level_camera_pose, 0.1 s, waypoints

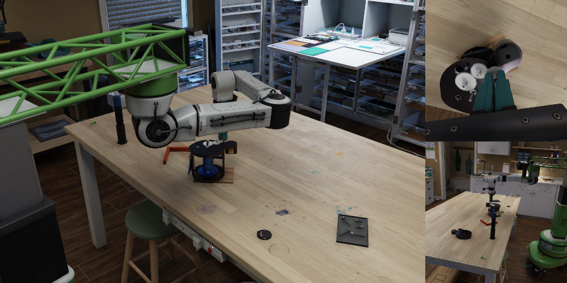R 24 730 1519, 0 100 0, 94 0 -34, 7. Base. Camera 896, -1 44 90, 100 2 0
R506683630500600500594500466007 B500500500

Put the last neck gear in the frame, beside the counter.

R506684630500600500594500466004
